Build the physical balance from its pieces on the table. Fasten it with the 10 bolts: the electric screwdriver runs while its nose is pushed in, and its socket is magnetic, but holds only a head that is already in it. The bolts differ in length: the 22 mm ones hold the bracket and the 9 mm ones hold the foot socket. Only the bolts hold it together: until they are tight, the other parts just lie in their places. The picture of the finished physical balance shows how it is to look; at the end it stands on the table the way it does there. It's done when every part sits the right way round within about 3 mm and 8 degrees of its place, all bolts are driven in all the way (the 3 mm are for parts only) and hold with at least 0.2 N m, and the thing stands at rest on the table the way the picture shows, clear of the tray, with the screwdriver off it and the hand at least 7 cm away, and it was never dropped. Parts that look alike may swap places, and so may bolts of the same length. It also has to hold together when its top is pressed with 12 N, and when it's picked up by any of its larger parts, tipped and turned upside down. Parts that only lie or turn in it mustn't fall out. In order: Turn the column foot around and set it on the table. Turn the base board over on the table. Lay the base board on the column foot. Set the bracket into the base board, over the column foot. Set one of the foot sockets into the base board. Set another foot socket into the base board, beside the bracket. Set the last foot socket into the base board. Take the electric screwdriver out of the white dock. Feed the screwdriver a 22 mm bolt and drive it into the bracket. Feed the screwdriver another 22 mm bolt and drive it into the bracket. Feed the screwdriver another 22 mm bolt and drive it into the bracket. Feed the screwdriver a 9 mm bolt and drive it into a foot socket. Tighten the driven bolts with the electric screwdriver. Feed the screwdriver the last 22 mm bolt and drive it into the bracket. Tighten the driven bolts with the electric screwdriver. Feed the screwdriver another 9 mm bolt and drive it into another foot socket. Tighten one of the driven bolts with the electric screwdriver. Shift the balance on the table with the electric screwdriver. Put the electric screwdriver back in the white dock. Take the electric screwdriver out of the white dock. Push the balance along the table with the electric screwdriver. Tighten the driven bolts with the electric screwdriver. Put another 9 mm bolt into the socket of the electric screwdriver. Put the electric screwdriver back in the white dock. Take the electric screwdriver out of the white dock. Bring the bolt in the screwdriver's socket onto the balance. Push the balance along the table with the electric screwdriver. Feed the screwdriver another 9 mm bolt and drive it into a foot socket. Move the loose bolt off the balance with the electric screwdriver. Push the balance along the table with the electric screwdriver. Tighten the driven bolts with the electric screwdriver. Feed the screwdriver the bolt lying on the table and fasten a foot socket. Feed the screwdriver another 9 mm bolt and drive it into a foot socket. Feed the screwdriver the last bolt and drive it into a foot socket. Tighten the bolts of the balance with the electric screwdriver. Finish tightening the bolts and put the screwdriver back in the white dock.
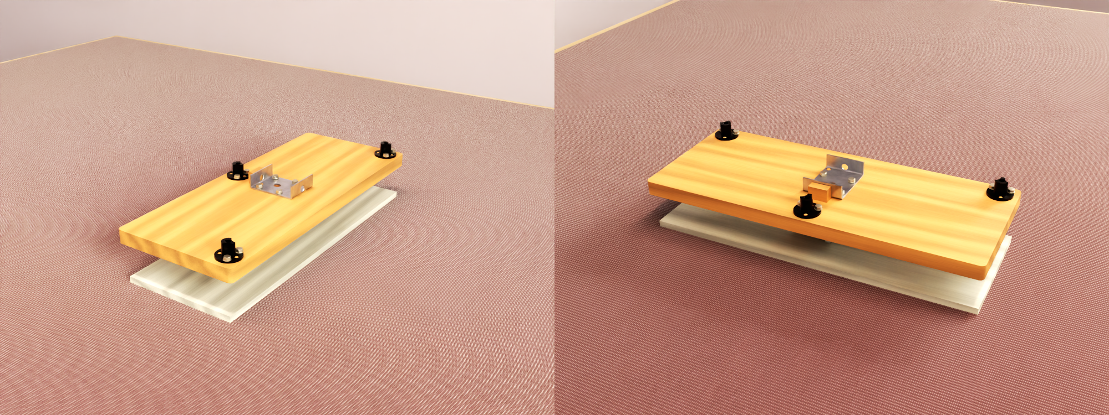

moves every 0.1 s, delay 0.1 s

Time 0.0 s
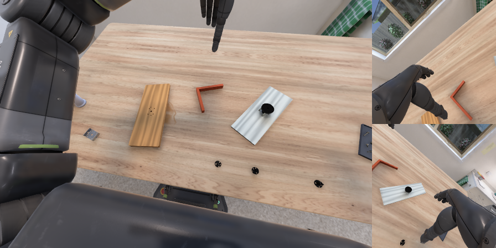C564 R600543271499600500517500599096t515488623i521606624m504606625r487607622l472604602e606505170 L517549343499600500484500401096t515512623i521394624m504394625r487393622l472396602e437525315 E510554

R499499500 L499499500
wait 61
E497499
E481496
E453490
E419483
E389477
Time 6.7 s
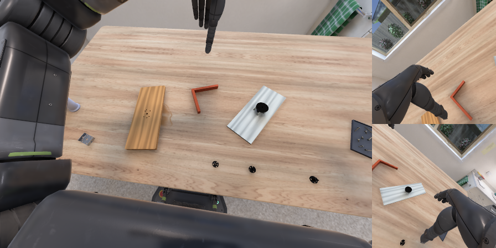C563 R598543275499600500513500599096t515488623i521606624m504606625r487607622l472604602e608505174 L512549344499600500488500401096t515512623i521394624m504394625r487393622l472396602e434525312 E503553

L499499499 E368473
E358471
E362471
E380475
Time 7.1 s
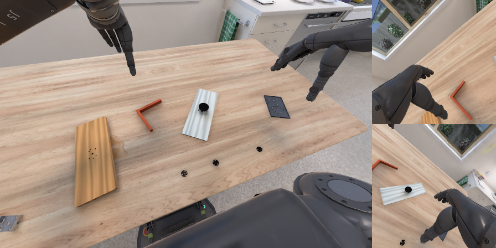C557 R571550318499600500467500594096t515488623i521606624m504606625r487607622l472604602e625512232 L464555341499600500533500406096t515512623i521394624m504394625r487393622l472396602e408532278 E476547

E409481
E445489
hold
hold
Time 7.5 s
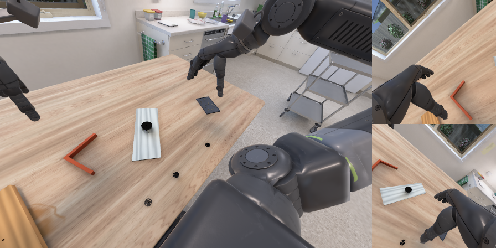C549 R520551335499600499426500567096t515488623i521606624m504606625r487607622l472604602e609513286 L415557304500600500574500433096t515512623i521394624m504394625r487393622l472396602e396533222 E450542

hold
hold
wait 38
E513503
E540509
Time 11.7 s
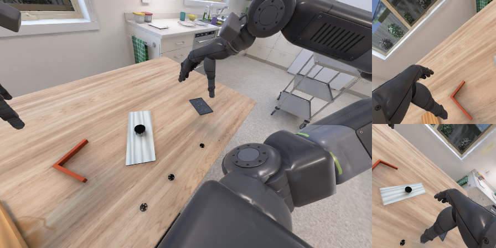C547 R513548340499600499422500563096t515488623i521606624m504606625r487607622l472604602e605510295 L410554302500600500578500438096t515512623i521394624m504394625r487393622l472396602e396530219 E449542

E574517
E605525
E624529
E628530
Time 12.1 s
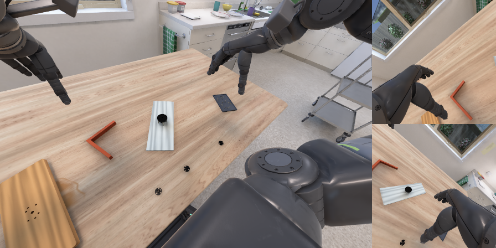C551 R534547335499600499436500577096t515488623i521606624m504606625r487607622l472604602e615509274 L425553319499600500564500424096t515512623i521394624m504394625r487393622l472396602e395529240 E463545

E614527
E586521
E550512
hold
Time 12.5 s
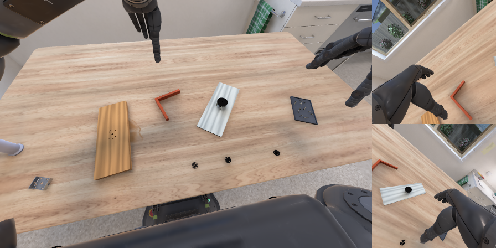C561 R582545303499600500482500598096t515488623i521606624m504606625r487607622l472604602e622507210 L479550342499600500518500402096t515512623i521394624m504394625r487393622l472396602e414527288 E492552

hold
hold
hold
hold
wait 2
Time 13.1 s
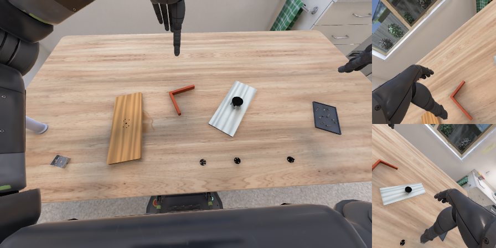C562 R590544295499600500494500600096t515488623i521606624m504606625r487607622l472604602e618506197 L493550346499600500506500400096t515512623i521394624m504394625r487393622l472396602e421526301 E497553

R499494498e507505502 L499494499e499492497
R499486497501500500500e516506506 L499485498501500500500e499478493
R499477497e521501509 L499475497e499466488
R499472498e520491511 L499471497e500461487
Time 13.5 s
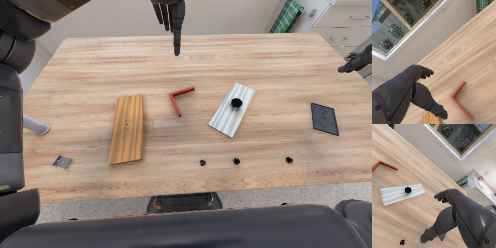C562 R591548294499600501494499600096t515488623i521606624m504606625r487607622l472604602e623515198 L494553345499600501506501400096t515512623i521394624m504394625r487393622l472396602e423529298 E497553

R499472499e517486512 L499473499e501463488
R499476501e515487512 L498477500e501468490
R498483502e513492512 L498485502e501476493
R498493502499500500500 L499495502499500500500
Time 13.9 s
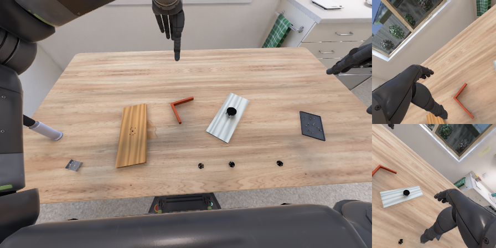C559 R586544298499600501495499600096t515488623i521606624m504606625r487607622l472604602e623518206 L489550350499600501506501400096t515512623i521394624m504394625r487393622l472396602e417522299 E497553

Re504503507
hold
hold
hold
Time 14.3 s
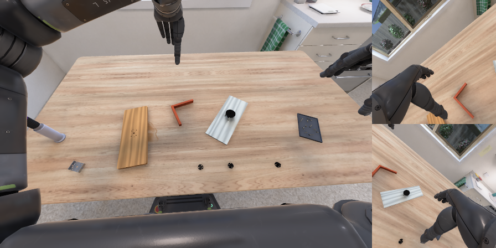C558 R590547304499600500495500600096t515488623i521606624m504606625r487607622l472604602e630521214 L494553356499600500506500400096t515512623i521394624m504394625r487393622l472396602e422522304 E497553

R499498499
hold
hold
hold
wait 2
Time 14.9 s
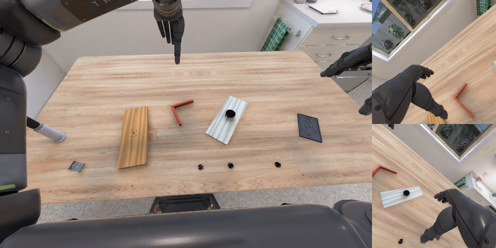C558 R590547304499600500495500600096t515488623i521606624m504606625r487607622l472604602e630521214 L494553356499600500506500400096t515512623i521394624m504394625r487393622l472396602e422522304 E497553

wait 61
L500500499500500499500
L502502498499500497500e499499499
L506504496497501494500
L510507493494502491500e497504501
Re501496499 L515508489492502487500
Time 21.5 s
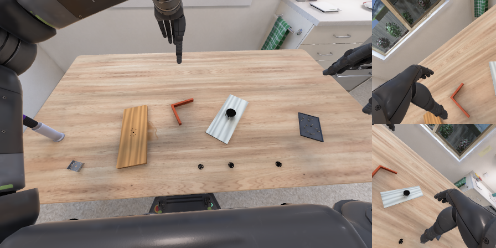C558 R590545303499600500495500600096t515488623i521606624m504606625r487607622l472604602e630520214 L497553354506600496504495400096t515512623i521394624m504394625r487393622l472396602e421522304 E497553

L519510486490501483500e495508501
L523513482488501480500e493511501
L527506480486501477500e492508500
Re499503501 L529506476482500474500e492515501
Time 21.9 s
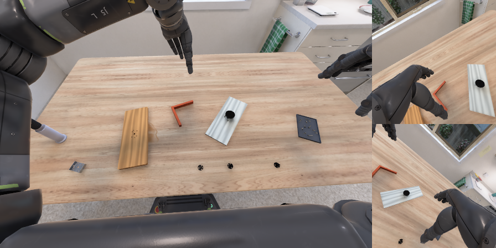C558 R589549305499600500494500600096t515488623i521606624m504606625r487607622l472604602e630522216 L504560349528594483501482402096t515512623i521394624m504394625r487393622l472396602e418528305 E497553

L530499474479498471500e491517501
L531489472476496468500e489516499
L530486471472495466500e489521500
L527476474469493464500e488521499
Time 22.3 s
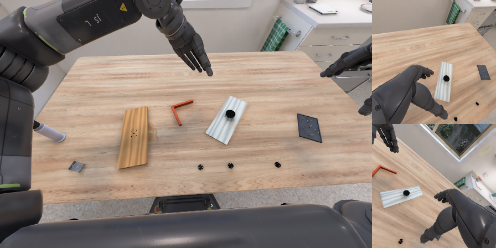C558 R590547304499600500495500600096t515488623i521606624m504606625r487607622l472604602e630521214 L520557336563566459490455411096t515512623i521394624m504394625r487393622l472396602e416532305 E497553

L522469479465490463500e487523498
L515461487462488462500e486523496
L507456496458486462500e486524495
L497453507453485462500e485525494
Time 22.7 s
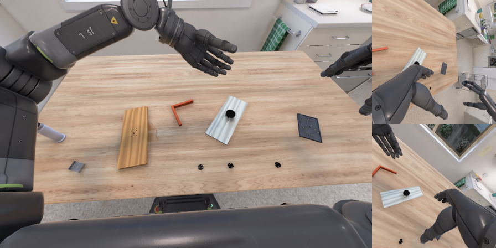C558 R590547304499600500495500600096t515488623i521606624m504606625r487607622l472604602e630521214 L529541329588504452470427439096t515512623i521394624m504394625r487393622l472396602e411540304 E497553

L487455520449484462500e485526493
L476460533446482462500
L466468543443481463500e483523490
L456479550440481463500
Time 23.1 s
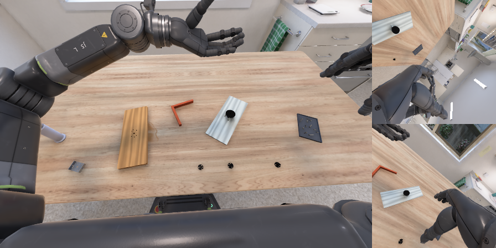C559 R592551300499600500495500600096t515488623i521606624m504606625r487607622l472604602e631524211 L525525337578438496438423485096t515512623i521394624m504394625r487393622l472396602e406554299 E497553

L448492553438481464500
L442504551436481464500
L440516544438483464500
L440525535440483463500
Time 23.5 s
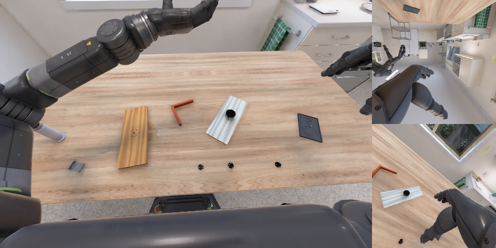C558 R590547304499600500495500600096t515488623i521606624m504606625r487607622l472604602e630521214 L502519363535440572408465516096t515512623i521394624m504394625r487393622l472396602e397556296 E497553

L442533524443483463500e482505484
L445536513445482463500
L448539502448481463500e482498483
L453539492452480465500e483495484
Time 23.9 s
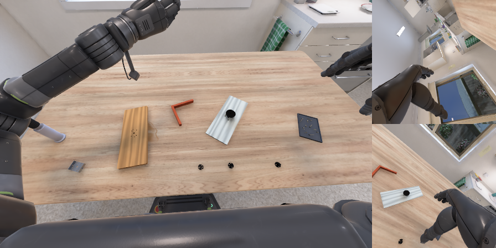C558 R591547304499600500495500600096t515488623i521606624m504606625r487607622l472604602e631521214 L477535373498505600403523497096t515512623i521394624m504394625r487393622l472396602e390558290 E497553

L456538484456478467500e484494484
L461537477460477470500
L465535472463477473500e487495485
L469533469466477476500
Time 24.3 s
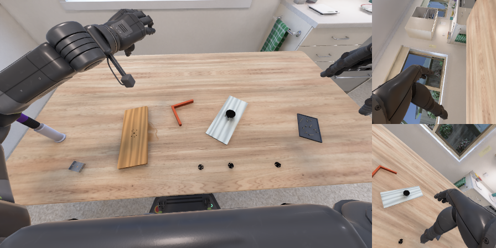C559 R592550300499600500495500600096t515488623i521606624m504606625r487607622l472604602e631524211 L462557363487564576428546448096t515512623i521394624m504394625r487393622l472396602e384560281 E497553

L472528466469476479500e489493487
L475525465472476482500
L477521466475477485500
L479519467478479488500
